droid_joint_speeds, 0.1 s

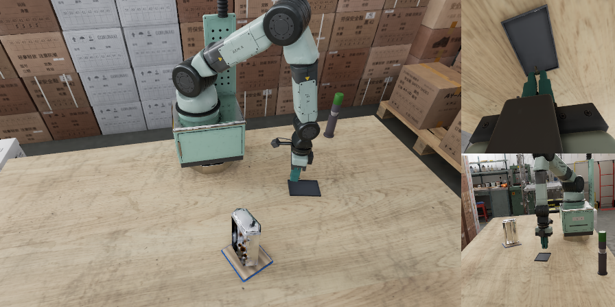R joints -50 49 6 122 -31 12 14, 222 285 56, 1 -4 -100, 94 -33 2, 8. Camera 904 -67 800, -75 13 -65, 18 98 -1

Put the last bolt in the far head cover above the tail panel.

[-0.15, -0.02, -0.21, 0.00, -0.23, 0.47, -0.20, 1.00]
